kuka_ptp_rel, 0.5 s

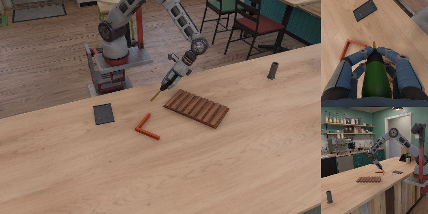R joints -30 38 96 -28 76 -102, 781 146 154, -13 -60 -79, -85 47 -22, 7, tips 20 -10 145, 18 13 146, -18 13 145, -18 -12 145. Torso joints 355. Base. Camera 1757 -284 928, -70 28 -66, 38 93 0

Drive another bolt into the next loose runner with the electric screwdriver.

PTP_REL {A1 2.55, A2 1.61, A3 13.56, A4 -11.27, A5 -0.92, A6 -2.63}
GRIP(0.0)
